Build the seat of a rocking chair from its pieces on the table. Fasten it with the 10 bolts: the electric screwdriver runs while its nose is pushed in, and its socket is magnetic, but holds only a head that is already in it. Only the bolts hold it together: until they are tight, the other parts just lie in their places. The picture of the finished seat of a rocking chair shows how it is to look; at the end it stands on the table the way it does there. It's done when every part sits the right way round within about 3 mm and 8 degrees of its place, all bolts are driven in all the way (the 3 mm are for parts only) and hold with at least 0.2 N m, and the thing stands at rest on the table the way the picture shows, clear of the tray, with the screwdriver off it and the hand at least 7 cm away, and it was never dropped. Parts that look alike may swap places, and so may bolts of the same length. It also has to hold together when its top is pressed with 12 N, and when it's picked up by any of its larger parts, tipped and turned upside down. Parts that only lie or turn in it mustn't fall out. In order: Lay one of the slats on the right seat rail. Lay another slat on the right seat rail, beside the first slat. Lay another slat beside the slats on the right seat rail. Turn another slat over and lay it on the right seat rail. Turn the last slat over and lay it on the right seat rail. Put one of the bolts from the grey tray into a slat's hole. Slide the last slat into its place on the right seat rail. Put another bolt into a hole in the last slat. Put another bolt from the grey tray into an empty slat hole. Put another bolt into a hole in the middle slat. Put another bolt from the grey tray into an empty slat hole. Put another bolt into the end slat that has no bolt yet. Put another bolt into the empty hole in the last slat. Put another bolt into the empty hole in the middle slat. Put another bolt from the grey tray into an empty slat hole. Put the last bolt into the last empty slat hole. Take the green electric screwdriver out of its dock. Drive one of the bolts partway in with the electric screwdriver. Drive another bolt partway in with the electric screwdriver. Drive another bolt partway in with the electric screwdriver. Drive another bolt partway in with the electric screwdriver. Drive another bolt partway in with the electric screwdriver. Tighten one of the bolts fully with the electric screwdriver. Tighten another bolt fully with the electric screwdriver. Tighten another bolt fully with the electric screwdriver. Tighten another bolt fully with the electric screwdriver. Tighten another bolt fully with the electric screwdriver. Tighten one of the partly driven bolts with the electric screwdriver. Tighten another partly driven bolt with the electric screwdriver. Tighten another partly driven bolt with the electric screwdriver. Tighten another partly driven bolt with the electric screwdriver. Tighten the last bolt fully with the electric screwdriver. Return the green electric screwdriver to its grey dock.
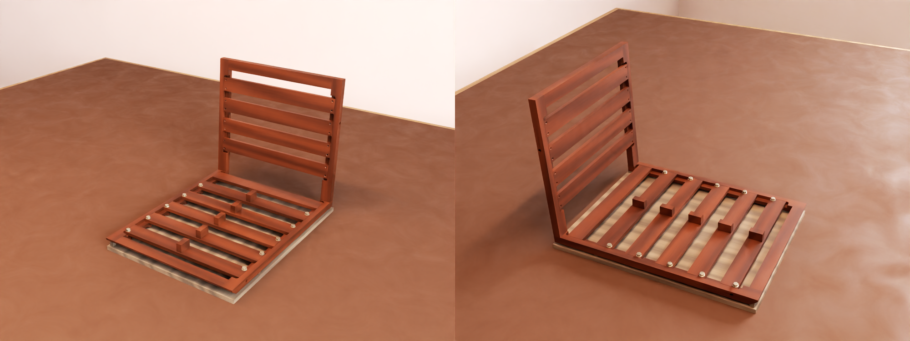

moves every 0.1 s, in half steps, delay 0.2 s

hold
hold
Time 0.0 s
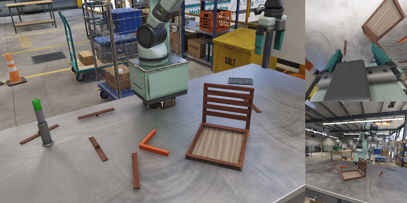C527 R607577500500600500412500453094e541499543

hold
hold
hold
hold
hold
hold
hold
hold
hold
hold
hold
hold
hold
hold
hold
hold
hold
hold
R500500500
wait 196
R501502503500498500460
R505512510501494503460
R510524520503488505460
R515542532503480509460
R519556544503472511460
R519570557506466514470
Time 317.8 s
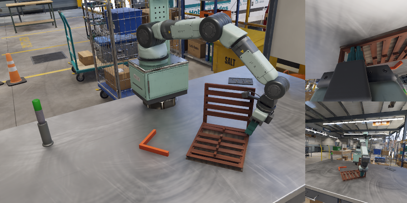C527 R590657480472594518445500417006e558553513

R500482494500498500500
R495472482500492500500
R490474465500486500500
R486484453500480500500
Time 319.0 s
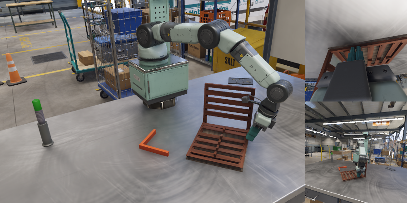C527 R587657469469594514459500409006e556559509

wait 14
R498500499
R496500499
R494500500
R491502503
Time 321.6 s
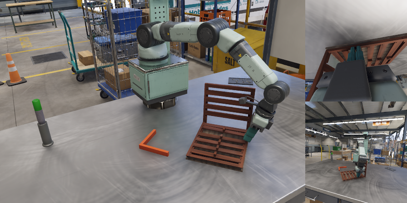C527 R585658469469594514459500409006e555558509

hold
R502500501
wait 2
R499500502
R497500501
hold
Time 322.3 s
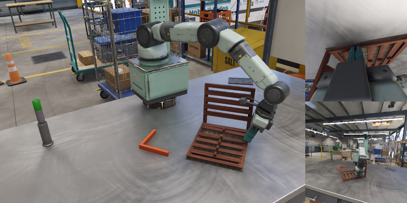C527 R585659469469594514459500409006e555558509

R498502499
hold
R501502498
hold
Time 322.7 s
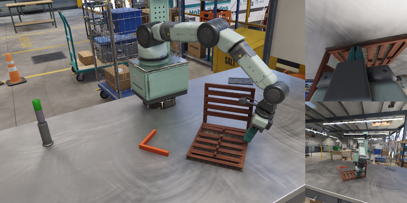C527 R585659469469594514459500409006e555558509

hold
R502500501
hold
hold
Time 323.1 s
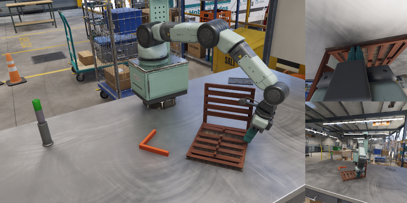C527 R585659469469594514459500409006e555559509

R500502500
hold
R499500502
hold
hold
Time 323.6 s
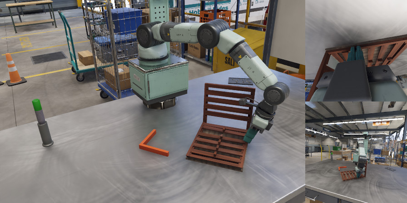C527 R585659469469594514459500409006e555559509

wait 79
R500502500501500503500
R500502500503500505500
R500500500502500507500
R498500499502500507500
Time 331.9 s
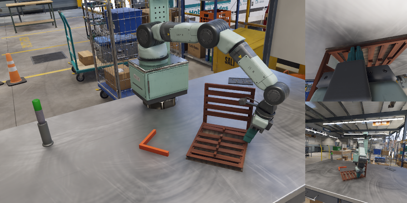C527 R585659469468594514459500409006e555559509

R498502499503500505500
R498502499503500503500
R500502500501500503500
R499502502
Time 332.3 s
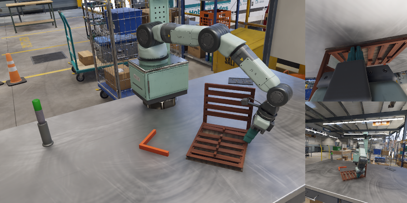C527 R585659469464592516459500409006e557564510

hold
hold
hold
hold
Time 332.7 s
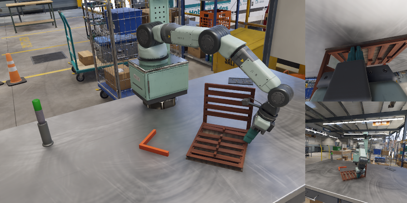C527 R585660469463592516459500409006e557565510

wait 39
R500502500502500501505
hold
R498500499500500500500
R498500499
R498498499
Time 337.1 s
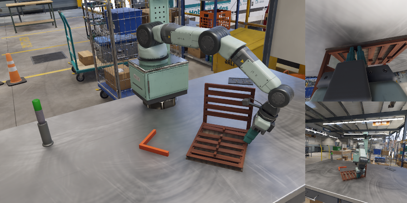C527 R585660470463591517459500409011e557566510

R500490500
R500476500498502499500
R496458505497512497500
R490452511496526494500
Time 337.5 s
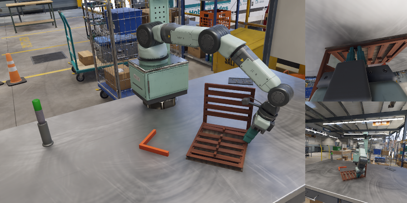C527 R585658469463591517459500409011e557564510

R483460520494546492500
R481476527495560490513
R477486531497564491500
R477490532499566491500
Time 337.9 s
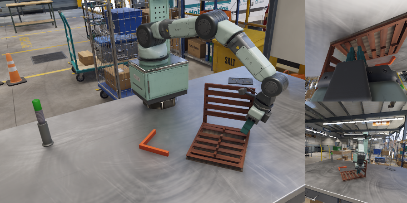C527 R582650473473594521437499422011e553550509

R475490532502568492500
R477490531504566493500
R477492531508564494500
R477492531512566495500
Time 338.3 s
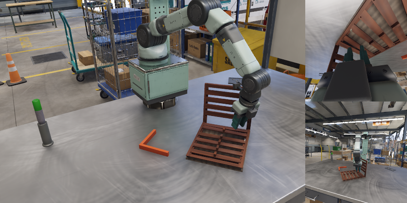C527 R577647480492595530407503463024e545537508

R477492531516566497500
R480492529517562499500
R481496525517554499500
R485502520517546499500
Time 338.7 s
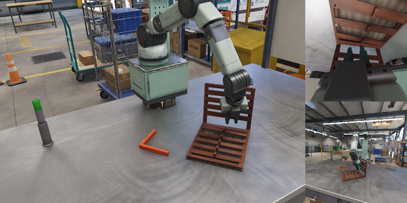C527 R572646486511592538401507512024e537529506

R486512518515538501500
R491518516510526501500
R495520509506514500500
R497520501504506499500
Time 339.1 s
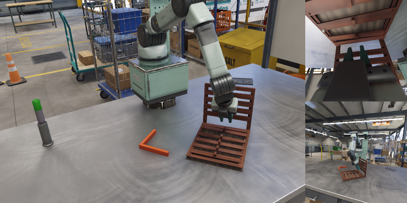C527 R569647491524588542410503544024e530527504

R498512499
hold
hold
hold
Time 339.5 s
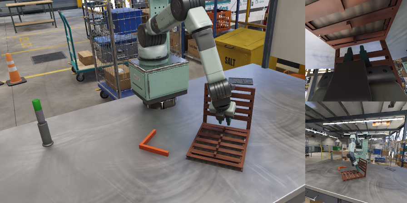C527 R569650492526586543413502548024e529530502

hold
hold
hold
hold
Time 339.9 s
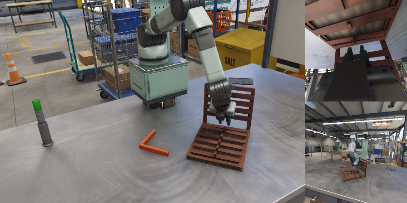C527 R569650492526586543412502548024e529530502

hold
hold
hold
hold
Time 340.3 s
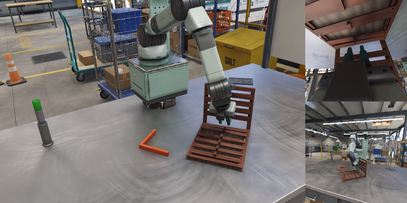C527 R569650492526586543412502548024e529530502

hold
hold
hold
hold
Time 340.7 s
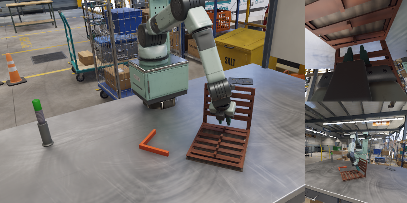C527 R569650492526586543412502548024e529530502

hold
hold
hold
hold
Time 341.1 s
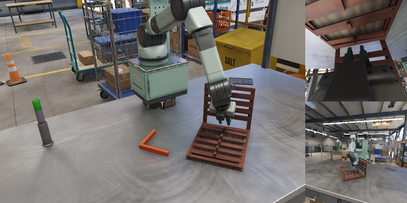C527 R569650492526586543412502548024e529530502

hold
hold
hold
hold
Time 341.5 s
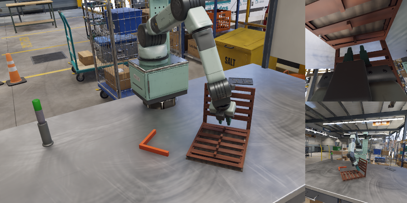C527 R569650492526586543412502548024e529530502

hold
hold
hold
hold
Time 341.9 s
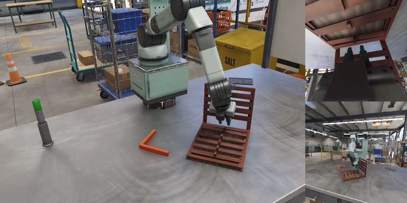C527 R569650492526586543412502548024e529530502

hold
hold
hold
hold
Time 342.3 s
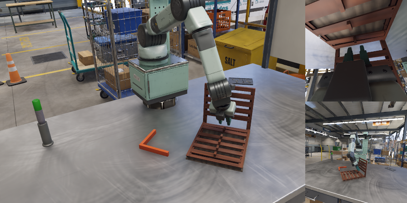C527 R569650492526586543412502548024e529530502

hold
hold
hold
hold
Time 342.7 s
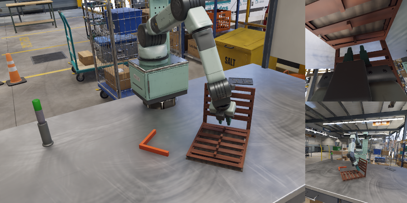C527 R569650492526586543412502548024e529530502

hold
hold
hold
hold
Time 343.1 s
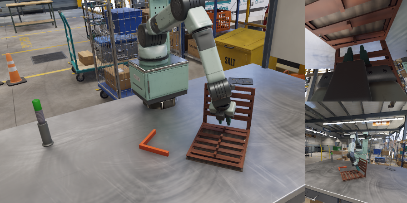C527 R569650492526586543412502548024e529530502

hold
hold
hold
hold
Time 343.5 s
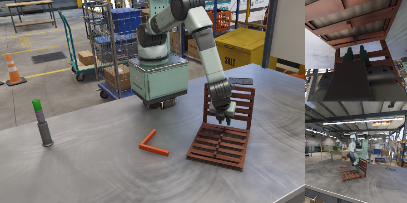C527 R569650492526586543412502548024e529530502

hold
hold
R500502500500500500503
R500506500
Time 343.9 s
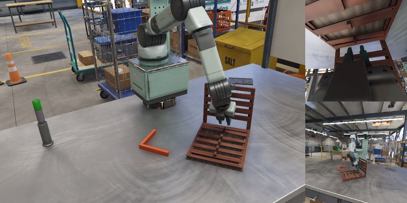C527 R569650492526586543412502548024e529530502

R500510500500500500495
R499514497
R499516497
R500514500
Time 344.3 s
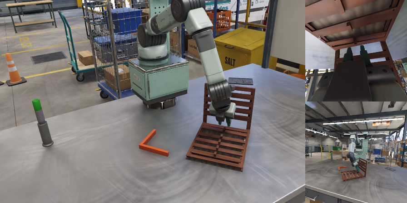C527 R569652492526586543412502548022e529531501

R502514501500500500496
R502514501
R501514503
R499512502
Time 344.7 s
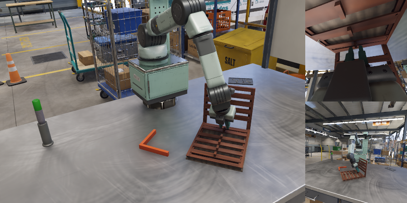C527 R569655491526586543412502548018e529534500

R500510500
R500506500
R500504500
hold
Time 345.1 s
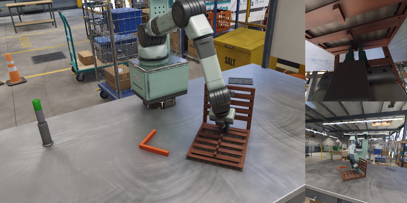C527 R569658492526586543412502548018e530536499

R500500500500502500496
hold
hold
R500500500500498500496
